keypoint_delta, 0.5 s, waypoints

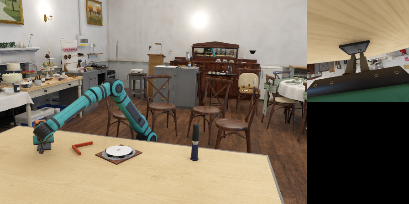R -670 635 1532, -35 60 72, -90 1 -44, 13. Base. Camera 671, 0 23 97, 100 -2 0

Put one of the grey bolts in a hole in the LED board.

R500519501500499500500499500
